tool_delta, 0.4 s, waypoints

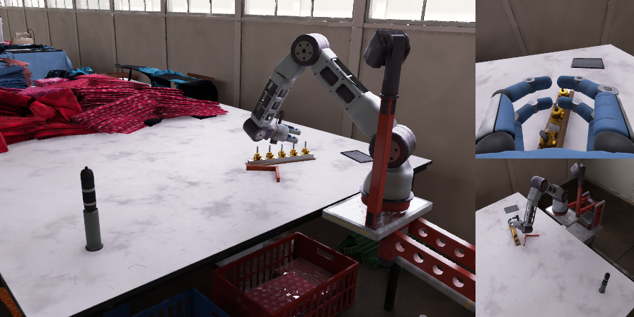R 255 510 1809, 71 25 66, 65 11 -75, 6, tips 18 -11 130, 18 11 131, -18 11 131, -18 -11 131. Base. Camera 635, 1 33 94, 100 -2 0

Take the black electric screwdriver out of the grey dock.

Rt500500500i500500500m500499500r500500500 B500532500
